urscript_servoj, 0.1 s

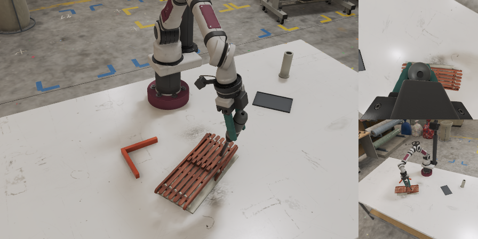R joints 9 36 76 -6 78 -63, 488 -18 205, 10 23 -97, 44 -88 -17, 35. Camera 1057 -483 827, -69 35 -63, 45 89 0
servoj([0.1589, 0.6260, 1.3211, -0.1087, 1.3629, -1.0966])
rq_move(142)

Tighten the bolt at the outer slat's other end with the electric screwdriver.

servoj([0.2474, 0.6099, 1.3338, -0.0524, 1.2846, -1.1899])
rq_move(172)
